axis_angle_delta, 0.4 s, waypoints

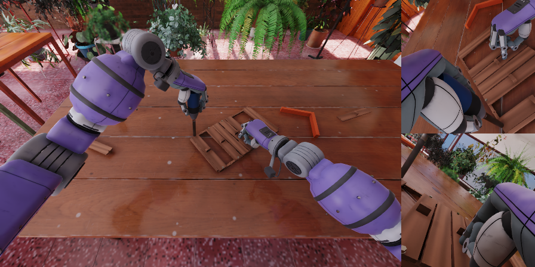R 552 -151 21, 48 27 -83, 72 42 55, 0, tips 21 44 81, 17 47 124, 6 44 75, -10 40 66. L 562 25 142, 0 3 -100, -49 87 3, 27, tips 15 -27 124, 22 -69 125, 4 -68 124, -12 -65 121. Base. Head 0 50. Camera 181 0 478, 64 0 -77, 0 -100 0

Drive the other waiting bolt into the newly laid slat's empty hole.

right position: 0.0 0.0 -0.6; rotation: -0.34 0.94 -0.11 0.5; thumb: 0.0 0.0 0.0; index: -0.1 0.1 0.0; middle: 0.0 0.0 0.0; ring: 0.0 0.0 0.0
left position: 0.1 0.1 -0.7; rotation: 0.63 0.77 0.14 0.2; gripper: 1.2; thumb: 0.3 -2.9 -1.1; index: -0.1 1.8 -0.5; middle: 0.0 0.8 -0.3
base: 0.0 0.0 0.0
